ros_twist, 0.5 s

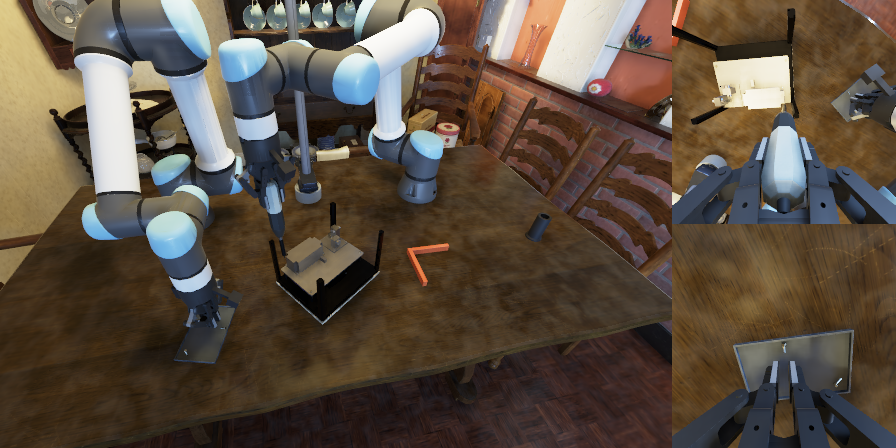R 509 -298 809, -1 -1 -100, 91 -41 -1, 10. L 390 -118 1054, 0 3 -100, 50 -86 -3, 32. Camera 957 -89 1446, -74 15 -66, 20 98 0

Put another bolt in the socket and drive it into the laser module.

right_twist: {linear: {x: 0.009, y: 0.012, z: -0.024}, angular: {x: -0.03, y: 0.02, z: 0.15}}
right_gripper: {position: 0.010}
left_twist: {linear: {x: 0.001, y: 0.007, z: -0.033}, angular: {x: 0.00, y: 0.00, z: 0.00}}
left_gripper: {position: 0.023}
